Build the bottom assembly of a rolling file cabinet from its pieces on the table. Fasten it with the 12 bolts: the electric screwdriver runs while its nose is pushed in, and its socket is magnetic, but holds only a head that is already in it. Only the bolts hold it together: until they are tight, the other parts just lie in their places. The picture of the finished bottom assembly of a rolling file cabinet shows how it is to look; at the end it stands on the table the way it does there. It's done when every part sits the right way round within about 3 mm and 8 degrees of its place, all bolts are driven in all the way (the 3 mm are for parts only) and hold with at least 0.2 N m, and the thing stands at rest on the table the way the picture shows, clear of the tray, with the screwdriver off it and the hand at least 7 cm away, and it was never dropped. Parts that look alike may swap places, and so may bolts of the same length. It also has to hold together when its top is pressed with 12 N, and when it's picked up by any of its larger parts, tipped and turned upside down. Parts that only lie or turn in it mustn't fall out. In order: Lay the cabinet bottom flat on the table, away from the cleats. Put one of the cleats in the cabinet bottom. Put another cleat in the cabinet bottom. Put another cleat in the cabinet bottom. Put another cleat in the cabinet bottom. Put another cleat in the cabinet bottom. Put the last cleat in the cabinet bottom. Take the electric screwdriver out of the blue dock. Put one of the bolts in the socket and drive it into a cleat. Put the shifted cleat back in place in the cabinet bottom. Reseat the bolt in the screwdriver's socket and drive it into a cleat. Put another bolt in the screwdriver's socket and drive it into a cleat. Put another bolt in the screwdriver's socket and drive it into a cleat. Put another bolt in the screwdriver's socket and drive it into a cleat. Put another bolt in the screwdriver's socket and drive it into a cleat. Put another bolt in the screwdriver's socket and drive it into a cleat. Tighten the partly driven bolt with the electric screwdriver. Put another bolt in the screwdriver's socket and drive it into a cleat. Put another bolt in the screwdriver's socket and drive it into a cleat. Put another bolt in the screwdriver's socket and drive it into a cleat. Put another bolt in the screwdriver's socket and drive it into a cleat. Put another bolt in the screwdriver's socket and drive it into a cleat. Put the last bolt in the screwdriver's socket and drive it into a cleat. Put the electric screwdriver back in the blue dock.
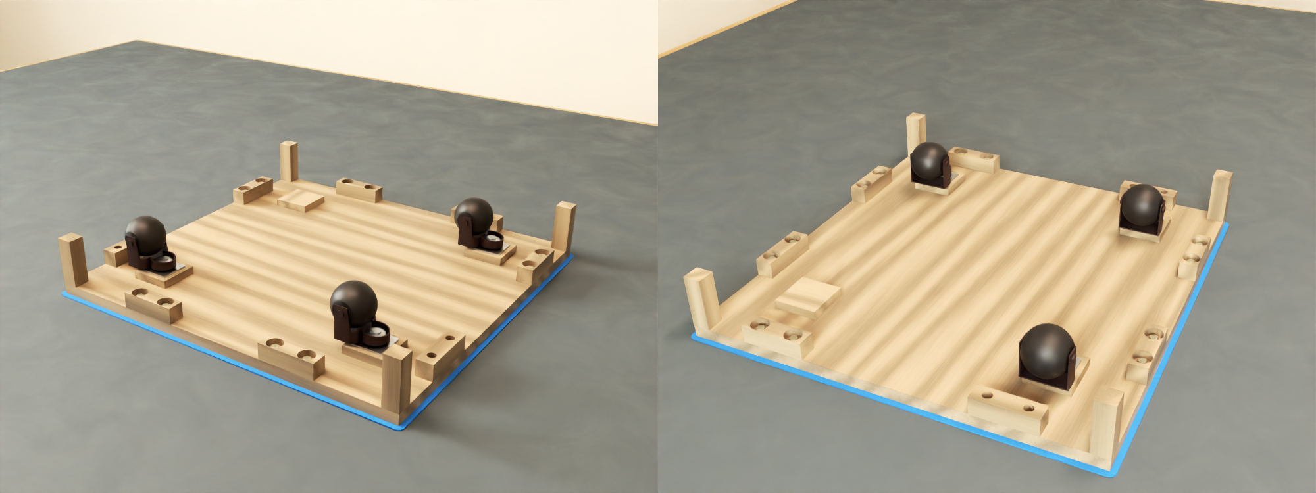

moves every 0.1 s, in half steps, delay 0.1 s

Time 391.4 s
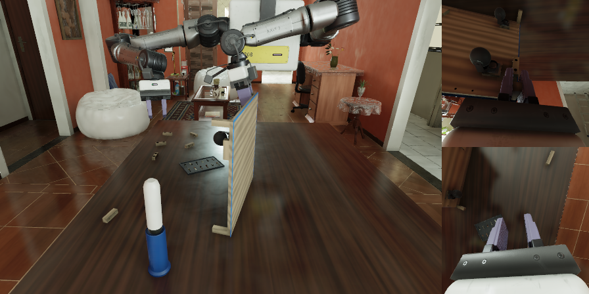C523 R452560457511587453403498474034e398514547 L525550456531595493527498596013e589484472

hold
hold
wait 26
L510500495501500504500
L527500490502500513500
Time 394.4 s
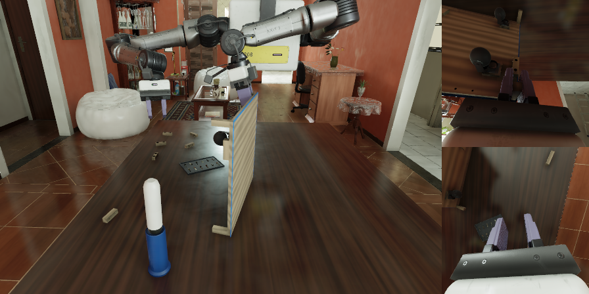C523 R452560457511587453403498474034e398514547 L525550456531595493527498596013e589484472

L542502483506502519500
L551504480507502523500
L555508481507500523500
L555510483507500523500
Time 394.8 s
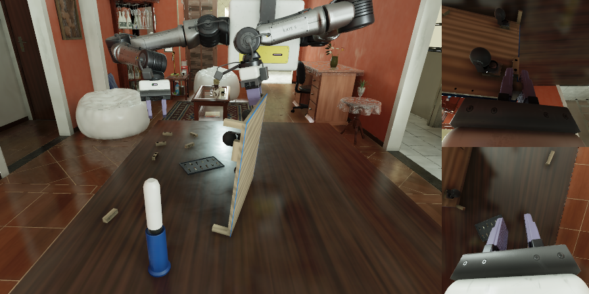C523 R452560457511587453403498474034e398514547 L533550454520598496528499596013e602485470

L555514483507500523500
L555516483507500523500
L553518480505500521500e581522511
Re500498500 L551520480505500521500
